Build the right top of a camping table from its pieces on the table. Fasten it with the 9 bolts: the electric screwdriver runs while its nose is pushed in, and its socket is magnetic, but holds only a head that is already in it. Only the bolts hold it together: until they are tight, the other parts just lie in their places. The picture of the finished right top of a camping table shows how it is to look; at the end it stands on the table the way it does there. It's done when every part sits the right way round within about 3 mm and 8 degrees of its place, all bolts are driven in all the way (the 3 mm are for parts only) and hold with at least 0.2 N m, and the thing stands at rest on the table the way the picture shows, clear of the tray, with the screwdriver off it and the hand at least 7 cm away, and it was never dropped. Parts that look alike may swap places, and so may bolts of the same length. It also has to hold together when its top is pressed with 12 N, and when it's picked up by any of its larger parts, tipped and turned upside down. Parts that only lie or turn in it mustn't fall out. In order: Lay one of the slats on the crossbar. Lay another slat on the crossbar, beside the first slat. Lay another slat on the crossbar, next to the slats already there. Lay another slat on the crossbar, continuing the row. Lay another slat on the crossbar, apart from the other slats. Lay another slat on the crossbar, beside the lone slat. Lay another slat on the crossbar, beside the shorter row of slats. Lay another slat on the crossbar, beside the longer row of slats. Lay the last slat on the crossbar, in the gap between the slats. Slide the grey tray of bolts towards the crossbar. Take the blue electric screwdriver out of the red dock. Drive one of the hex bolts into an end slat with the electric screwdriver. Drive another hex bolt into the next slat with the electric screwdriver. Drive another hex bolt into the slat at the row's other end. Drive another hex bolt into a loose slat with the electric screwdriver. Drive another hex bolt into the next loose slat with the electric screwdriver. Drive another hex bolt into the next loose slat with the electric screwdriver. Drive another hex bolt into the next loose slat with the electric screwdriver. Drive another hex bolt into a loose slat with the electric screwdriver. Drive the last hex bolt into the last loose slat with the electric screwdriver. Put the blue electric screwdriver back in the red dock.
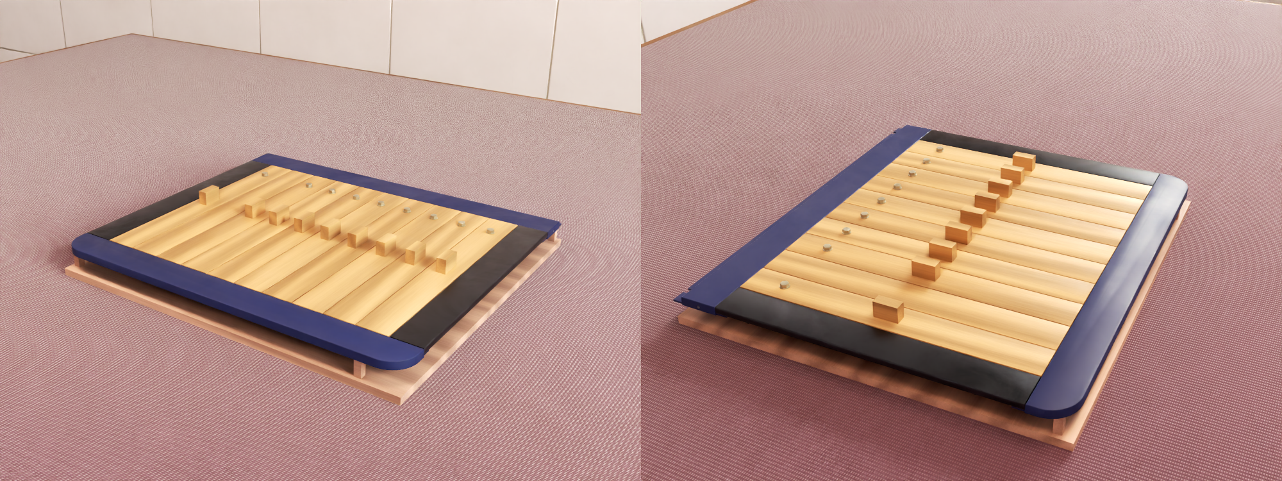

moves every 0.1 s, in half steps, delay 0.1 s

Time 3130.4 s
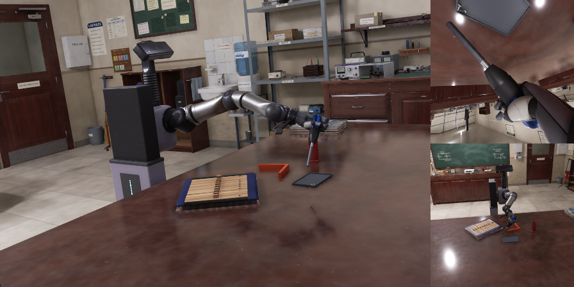C512 R591577657565489425561566543000t512550597i517540599m504530599r491539595e514554745

R519534561477470536500
R515536558475470533500
R511540558474468531500
R505548557475466528500
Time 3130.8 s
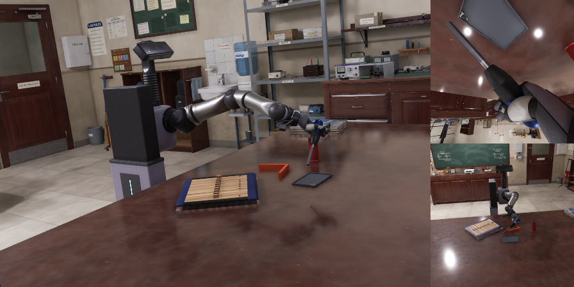C512 R595583666578494437540582542000t512550597i517540599m504530599r491539595e516554748

R503554556474466527500
R497562559476464526500
R492572562476462523500e512512521
R488578563480460521500
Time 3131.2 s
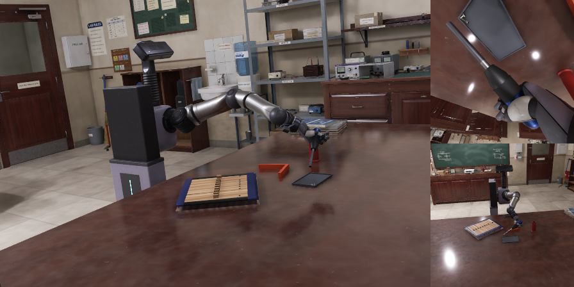C512 R596593676589498454520592535000t512550597i517540599m504530599r491539595e518554752

R487580558482464517500
R489574545486472512500e501508497
R492564530492482507500
R493548516
